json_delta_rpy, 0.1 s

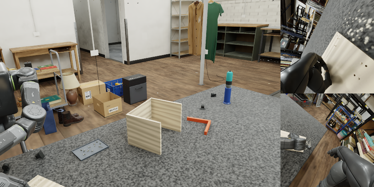R 473 -196 339, 0 0 -100, 100 0 0, 96, tips 15 -12 123, 21 106 124, 4 106 125, -13 107 122, -28 104 102. L 647 66 7, -14 40 -91, -89 -45 -6, 0, tips 17 -38 105, 19 -57 107, 6 -45 63, -11 -43 56, -22 -42 51. Base. Camera 1330 94 600, -78 52 -35, 57 82 -4

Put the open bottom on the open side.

{"right": {"position": {"x": 0.4, "y": 0.4, "z": -0.1}}, "left": {"position": {"x": 0.4, "y": -0.2, "z": 6.9}}}
